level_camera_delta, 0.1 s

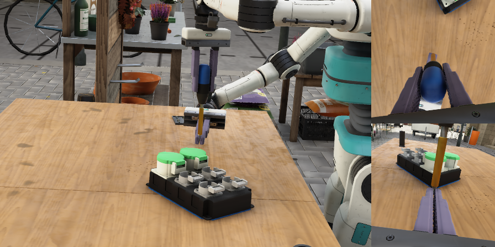R 73 539 1729, -12 19 -97, -99 0 12, 3. L 71 380 1719, 1 100 -1, -96 0 -28, 36. Base. Camera 1363, 2 27 96, 100 -6 0

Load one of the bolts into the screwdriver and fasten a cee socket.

R500498500499500500497 L500500499500458500464 B500500500
